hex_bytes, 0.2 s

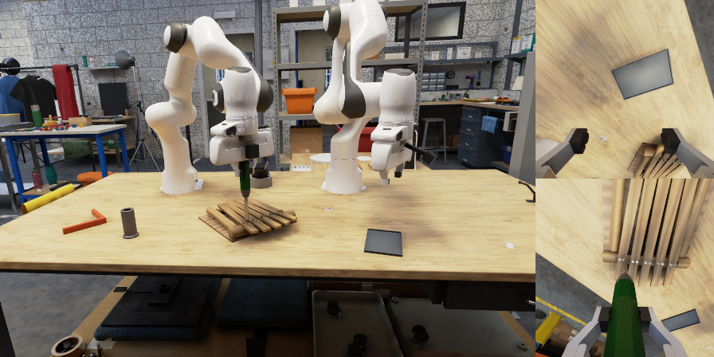R -75 234 946, 0 100 0, 77 0 64, 29. L 339 256 909, 0 100 1, -65 0 -76, 80. Camera 436, -1 26 96, 100 4 0

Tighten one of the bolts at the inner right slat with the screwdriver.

7668567EB7E68B1886FFF7FF801800800800800000
